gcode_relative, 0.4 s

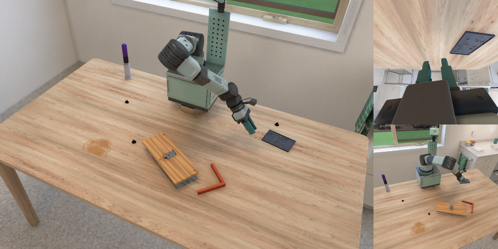R 197 396 124, 4 66 -75, -98 -10 -15, 24. Camera 1369 608 1160, -68 -32 -66, -44 90 1

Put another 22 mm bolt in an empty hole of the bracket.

G91 G1 X-61.7 Y61.9 Z-28.3 A11.0 B5.5 C-6.0 S24.2
